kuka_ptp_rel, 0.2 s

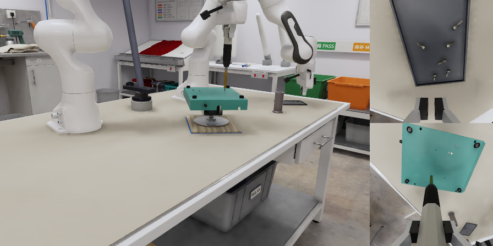R joints -35 -8 79 118 9 63 -16, 441 35 350, 1 2 -100, -83 56 0, 28. L joints -7 31 -24 125 27 28 -20, 526 665 62, 3 0 -100, -55 84 -1, 8. Camera 1067 -962 345, -61 74 -28, 77 64 2

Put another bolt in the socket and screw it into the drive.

R: GRIP(0.1)
L: PTP_REL {A1 -1.30, A2 1.66, A3 1.23, A4 -0.61, A5 1.19, A6 -1.66, A7 -1.52}
L: GRIP(8.5)
